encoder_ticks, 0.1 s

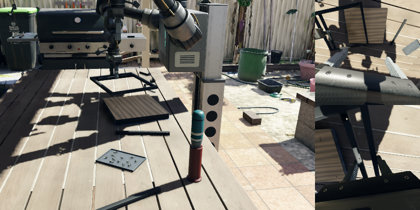R joints 106 17 -109 131 -71 3 -2, 387 -134 114, 1 -2 -100, 39 -92 2, 53. L joints 140 27 -95 127 -75 46 -164, 357 154 369, 0 0 -100, -1 100 0, 110. Torso joints 660. Base. Camera 363 1539 543, -12 -93 -34, -99 13 2
3256,2246,812,3539,1243,2080,2030,53,3638,2350,973,3498,1200,2573,181,110,660,0,0,2048

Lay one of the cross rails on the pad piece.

3248,2171,843,3545,1251,2085,2156,43,3639,2351,974,3498,1200,2573,182,110,660,0,0,2048
